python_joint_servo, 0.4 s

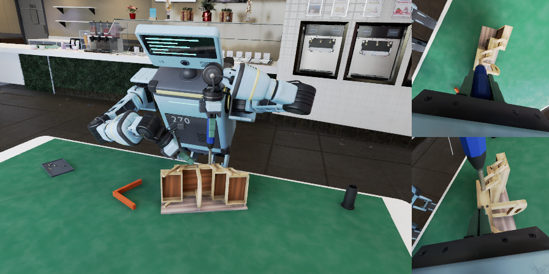R joints 102 11 -67 92 102 -76 136, 422 117 916, -36 61 -71, 86 50 0, 2. L joints 141 46 -81 120 114 -102 12, 402 187 1036, 0 0 -100, 91 42 0, 28. Torso joints 345. Base. Camera 1278 437 1386, -89 -27 -38, -31 95 3
right.servo_j([1.773, 0.185, -1.175, 1.610, 1.776, -1.323, 2.370])
right.gripper.move(0.002)
left.servo_j([2.463, 0.804, -1.421, 2.089, 1.986, -1.787, 0.217])
left.gripper.move(0.028)
torso.move(0.345)
base.move(0.000, 0.000, 0.000)

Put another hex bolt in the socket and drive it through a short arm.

right.servo_j([1.763, 0.184, -1.182, 1.607, 1.769, -1.315, 2.361])
right.gripper.move(0.000)
left.servo_j([2.456, 0.807, -1.426, 2.097, 1.975, -1.780, 0.218])
left.gripper.move(0.000)
